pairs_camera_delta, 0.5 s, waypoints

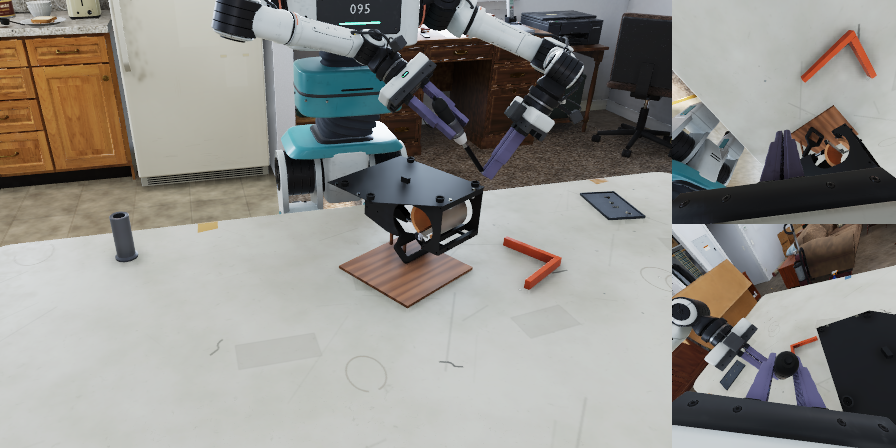R 254 -206 1231, 72 68 -12, -69 70 -18, 30. L 342 -117 1300, -50 78 37, 9 47 -88, 2. Base. Camera 659, 0 -88 -47

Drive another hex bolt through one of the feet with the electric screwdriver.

R: position x=-1 y=+0 z=-1 rotation rx=+1.6 ry=+1.7 rz=+1.3 grip=-29 | L: position x=+1 y=+0 z=+1 rotation rx=+0.1 ry=+0.0 rz=-0.1 grip=-2
